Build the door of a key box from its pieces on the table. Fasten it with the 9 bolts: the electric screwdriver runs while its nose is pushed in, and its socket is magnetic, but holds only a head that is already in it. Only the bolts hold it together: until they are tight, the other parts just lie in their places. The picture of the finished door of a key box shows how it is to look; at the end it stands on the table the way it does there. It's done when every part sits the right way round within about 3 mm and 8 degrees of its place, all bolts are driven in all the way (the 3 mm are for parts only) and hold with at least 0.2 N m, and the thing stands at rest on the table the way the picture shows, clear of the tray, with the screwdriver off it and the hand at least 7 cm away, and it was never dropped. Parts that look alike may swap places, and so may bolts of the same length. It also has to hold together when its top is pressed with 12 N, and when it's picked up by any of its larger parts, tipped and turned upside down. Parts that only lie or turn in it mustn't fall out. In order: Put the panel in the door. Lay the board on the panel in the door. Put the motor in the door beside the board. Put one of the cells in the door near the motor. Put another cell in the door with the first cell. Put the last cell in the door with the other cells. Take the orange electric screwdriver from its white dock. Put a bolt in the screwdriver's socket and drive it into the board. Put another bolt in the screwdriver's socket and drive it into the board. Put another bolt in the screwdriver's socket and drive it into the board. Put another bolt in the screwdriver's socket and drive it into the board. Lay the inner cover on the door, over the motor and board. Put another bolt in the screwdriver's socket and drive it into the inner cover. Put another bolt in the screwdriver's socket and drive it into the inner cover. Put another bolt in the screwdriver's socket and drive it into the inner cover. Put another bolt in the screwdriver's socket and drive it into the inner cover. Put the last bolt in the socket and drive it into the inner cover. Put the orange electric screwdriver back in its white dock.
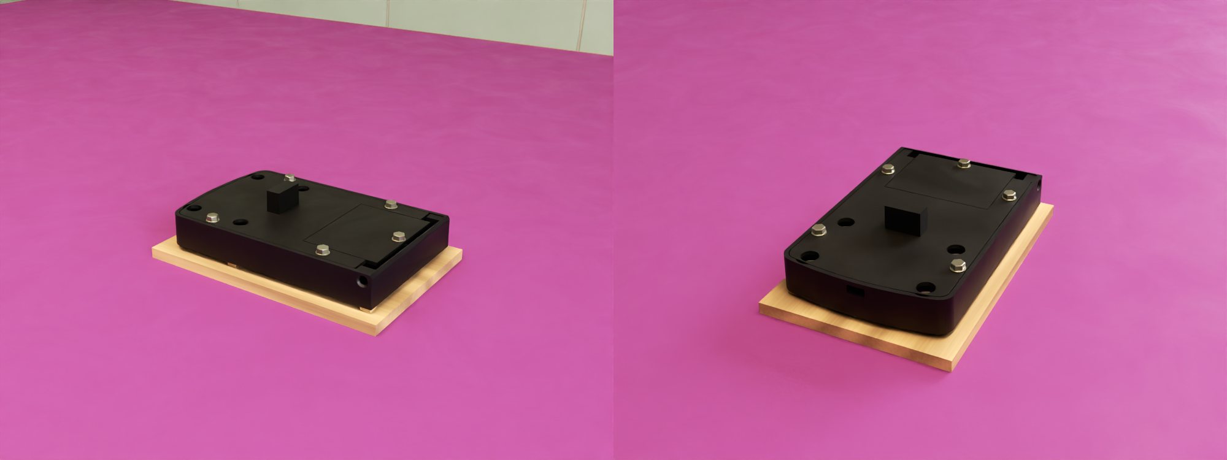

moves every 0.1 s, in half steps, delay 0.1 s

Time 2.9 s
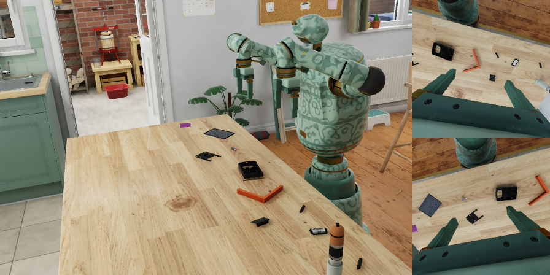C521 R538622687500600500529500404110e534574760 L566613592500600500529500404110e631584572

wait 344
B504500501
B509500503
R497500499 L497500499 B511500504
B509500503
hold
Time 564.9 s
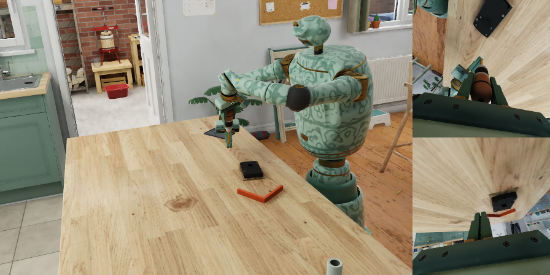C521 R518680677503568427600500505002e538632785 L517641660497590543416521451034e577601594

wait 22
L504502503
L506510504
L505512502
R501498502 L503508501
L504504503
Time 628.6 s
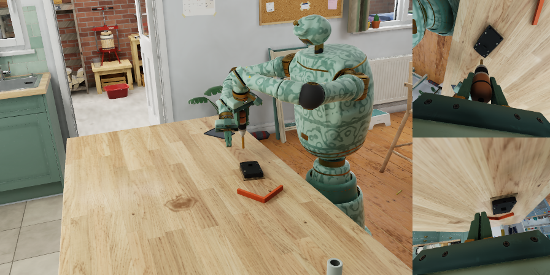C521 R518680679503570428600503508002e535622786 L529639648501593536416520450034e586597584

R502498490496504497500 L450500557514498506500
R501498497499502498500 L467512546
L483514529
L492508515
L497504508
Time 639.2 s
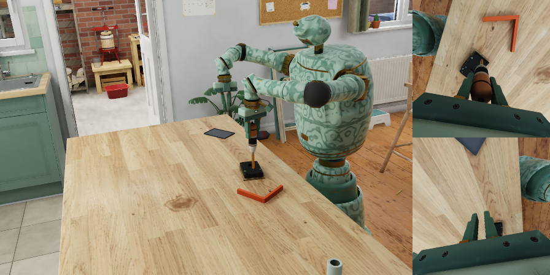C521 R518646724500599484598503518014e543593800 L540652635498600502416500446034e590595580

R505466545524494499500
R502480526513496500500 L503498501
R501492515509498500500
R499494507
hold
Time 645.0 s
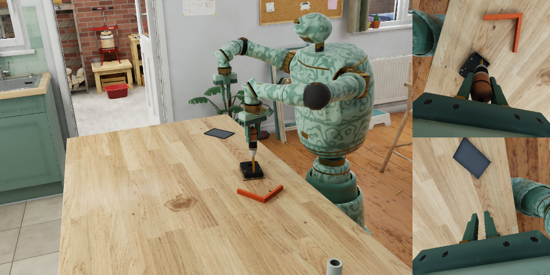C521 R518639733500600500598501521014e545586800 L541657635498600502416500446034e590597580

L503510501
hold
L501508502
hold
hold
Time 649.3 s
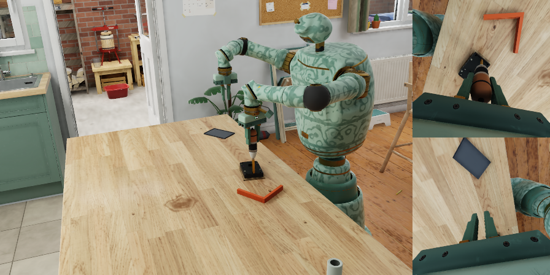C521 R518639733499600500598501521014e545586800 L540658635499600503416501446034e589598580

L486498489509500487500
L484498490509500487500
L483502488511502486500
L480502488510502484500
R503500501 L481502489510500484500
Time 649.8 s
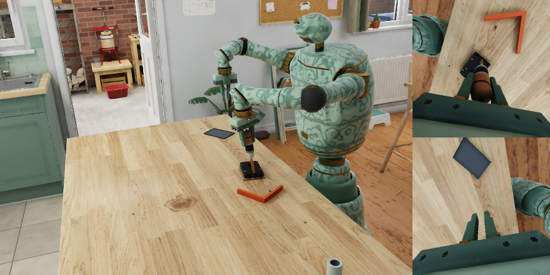C521 R518639733499600500598501521014e545586800 L535658631514598512417518448034e587599582

L481504489511498486500
L483504488509498487500
L484504490508500489500
L487504491507500492500
L490502494506500495500
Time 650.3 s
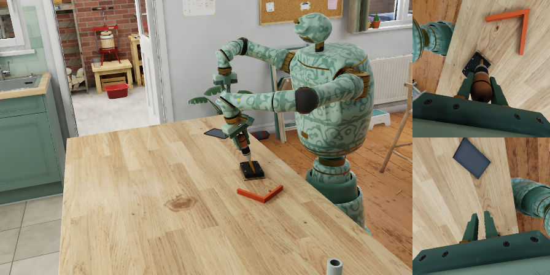C521 R518640733499600500598501521014e545586800 L531660628528594521421535450034e582602588

L495498498
L499492503499500503500
L505482506495498507500
L516472510493498513500
L530456514488500520500
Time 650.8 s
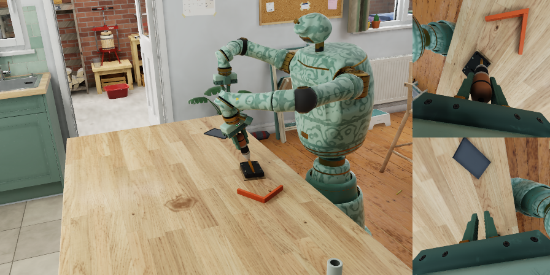C521 R518640733500600500598500521014e545586800 L530658629527594520421534449034e581602589

L536446500485500523500
L534448461488500520500
L529458425493500513500
L524472405496500506500
L520480398497500504500
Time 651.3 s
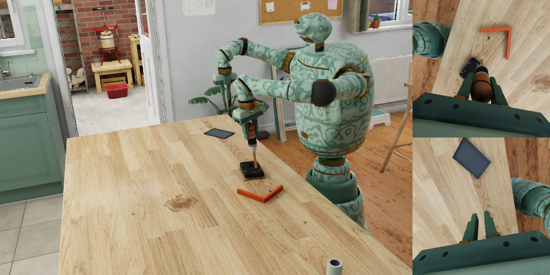C521 R518640733500600500598500521014e545586800 L539646619510599510416513447034e594593578

L520482398497500504500
L521482395497500504500
L522480393496500502500
L520478393496500502500
L517482395497500504500
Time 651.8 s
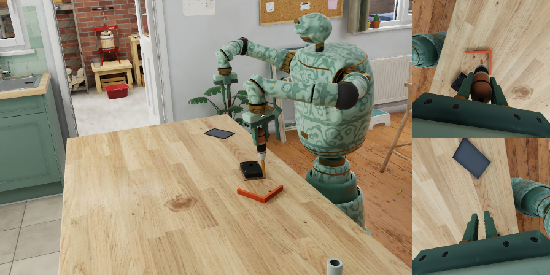C521 R518640733500600500598501521014e545586800 L544642590506599508416509446034e609594568

L517484395497500504500
L522484397497500504500
L523484399497500504500
L520484398496500504500
L518484399
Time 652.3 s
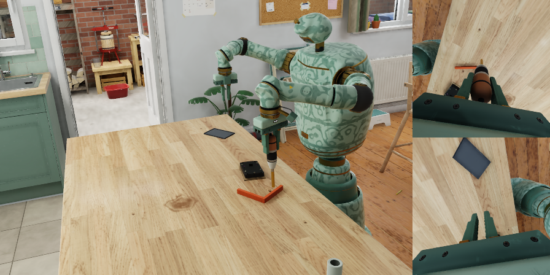C521 R518640733499600500598501521014e545586800 L550637562502600506416505446034e619595564

L518484397497500504500
L519484401497500504500
L520484411496500504500
L516484429
L510490457
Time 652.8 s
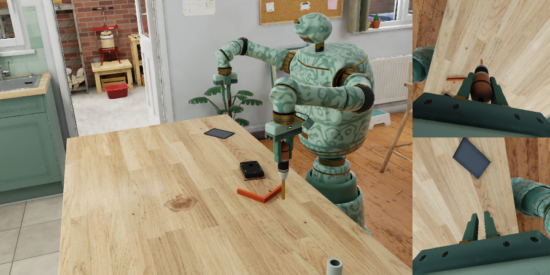C521 R518640733499600500598501521014e545586800 L555634536499600504416501446034e620595563

L504494478
L503494487498500501500
hold
L502496499
hold
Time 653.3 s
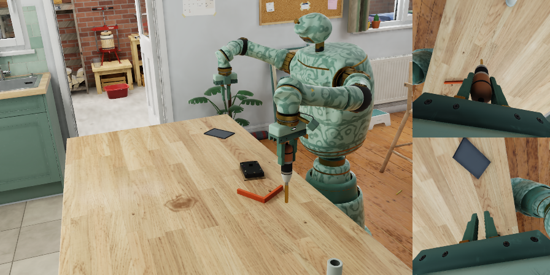C521 R518640733499600500598501521014e545586800 L556633531498600503416500446034e618595564

hold
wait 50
B500503500
B500510500
B500519500
B501529500
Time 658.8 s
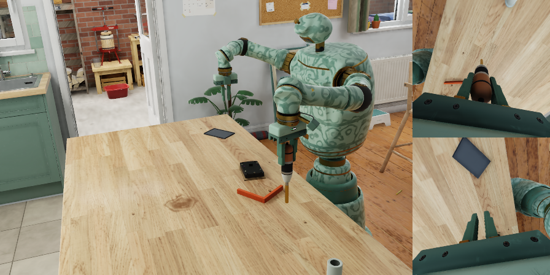C521 R519640732500600500598500521014e546586798 L556633529499600502416500446034e619595562

B501537499
B500544499
B500550499
B501553500
L502498499 B501556500
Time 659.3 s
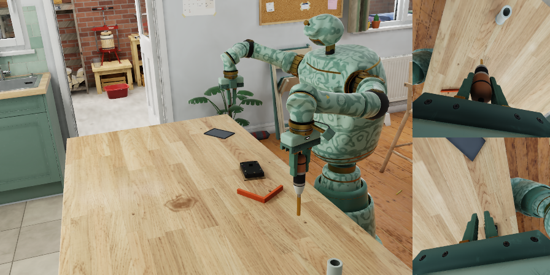C521 R525640711500600500598500521014e552586778 L563633509499600503416500447034e625595542

B501555499
B501553499
B501550500
B501544500
B500538499
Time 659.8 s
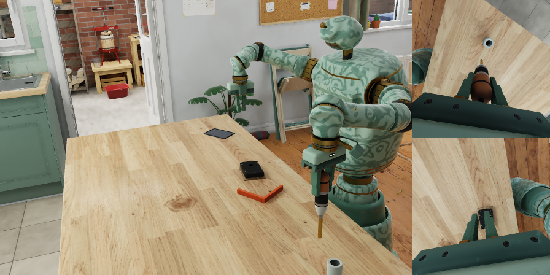C521 R534640683499600500598501521014e561586750 L571633480498600503415500447034e633595513

B500529499
B500520500
B500511500
hold
hold
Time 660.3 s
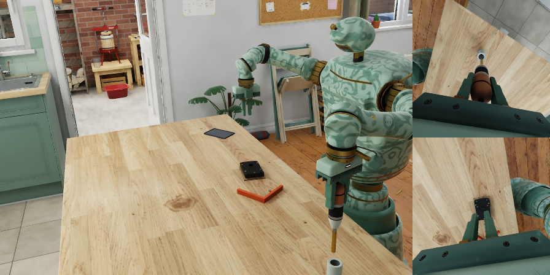C521 R538639669499600500598501521014e565586736 L575633466498600503415500447034e637595500

hold
hold
hold
hold
hold
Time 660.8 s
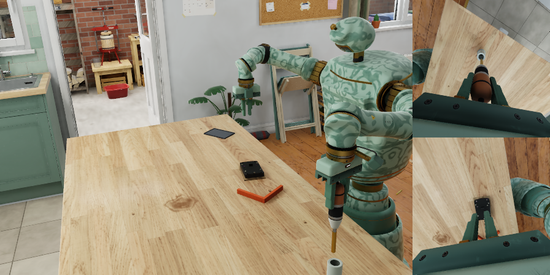C521 R538640669499600500598501521014e565586736 L575633467498600503415500447034e637595500

hold
hold
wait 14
L503500501
L504508498
L505518497
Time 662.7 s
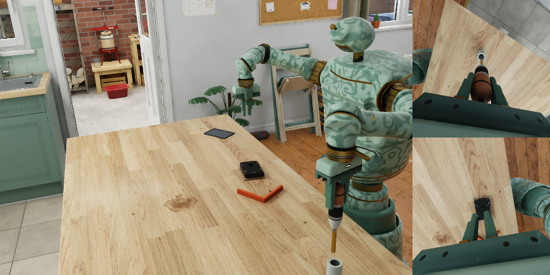C521 R538640669499600500598501521014e565586736 L575634467498600503415500447034e637595500

L506534499500498500500
L507548501
L505556502
L503558501
L503560501
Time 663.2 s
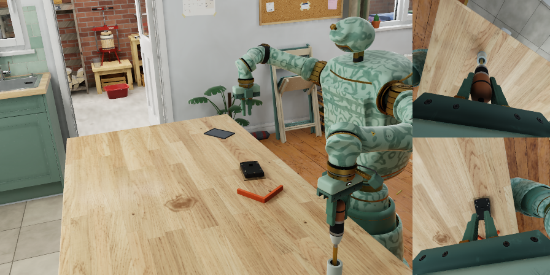C521 R538640669500600500598501521014e565586736 L576647466499600503416500446034e640600498

L504556503
L504546503498500501500
L501532502
L500520500
L500512500
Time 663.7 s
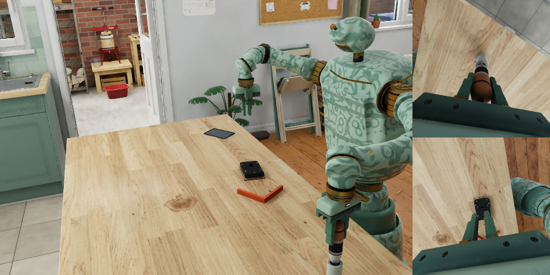C521 R538640669499600500598501521014e565586736 L576660467498600502416500446034e642606498

L502506499
L501500502
L501500502
L501502502
hold
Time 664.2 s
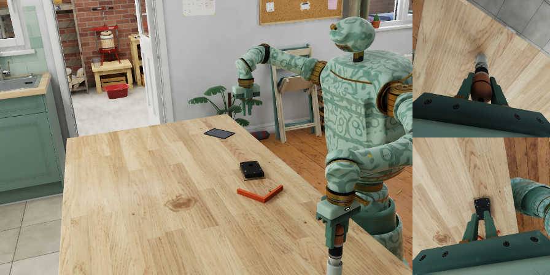C521 R538640669499600500598501521014e565586736 L576662466498600502416500446034e642607498

hold
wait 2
L501498502502500499514
L501498502502500499508
L501498502501500502500
hold
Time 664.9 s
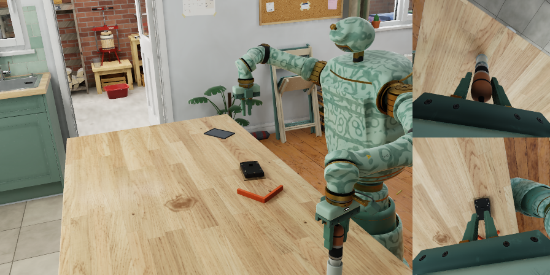C521 R538640670500600500598501521014e565586736 L576662467499600502416500446042e641607498

L502500499500500500516
hold
hold
hold
hold
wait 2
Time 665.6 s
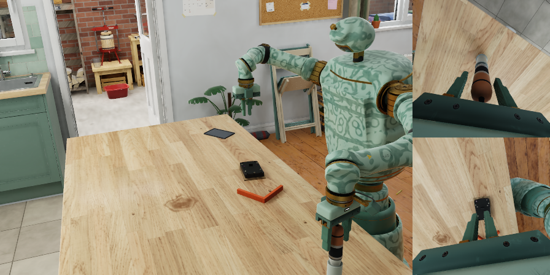C521 R538640669499600500598501521014e565586736 L576663466499600502416500446058e641608498

L501490502
L501478502
L502460499
L502444499
L501428502
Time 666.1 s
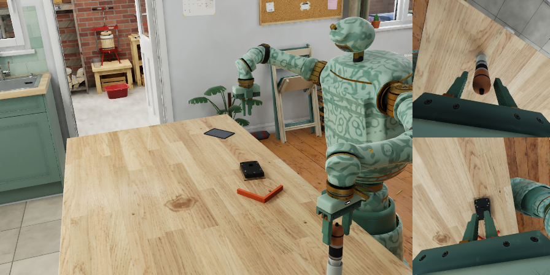C521 R538640669499600500598501521014e565586736 L576656466499600502416500446058e642606498

L501420502
L503424501
L503436501
L503456501
L501474502e496482502
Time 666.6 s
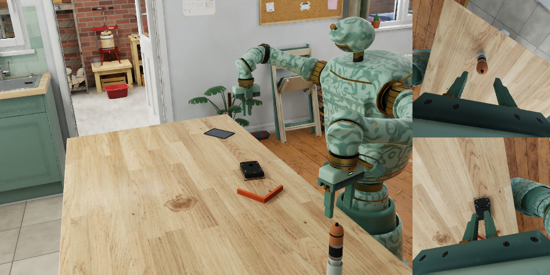C521 R538640669499600500598501521014e565586736 L577637467498600502416500446058e640599499

L500488500
hold
hold
hold
hold
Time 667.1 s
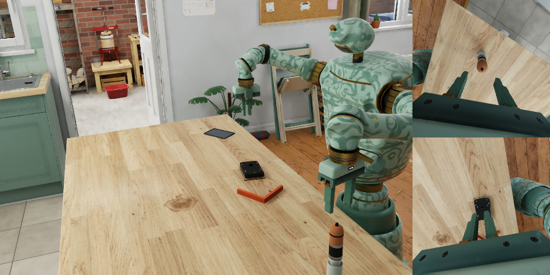C521 R538640669499600500598501521014e565586736 L577635466499600502416500446058e639596499

hold
hold
hold
hold
hold
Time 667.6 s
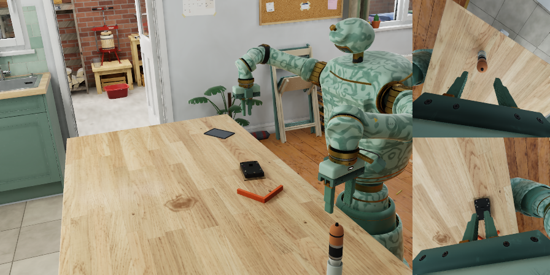C521 R538640669499600500598501521014e565586736 L577635467499600502416500446058e639596499

hold
hold
hold
hold
hold
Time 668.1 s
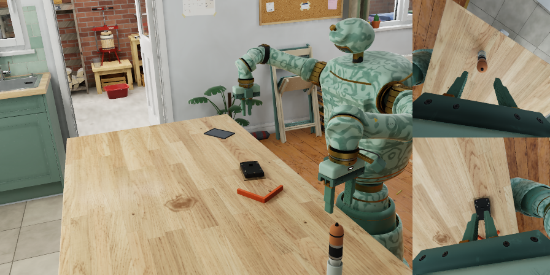C521 R538640669499600500598501521014e565586736 L577635467499600502416500446058e639596499

done
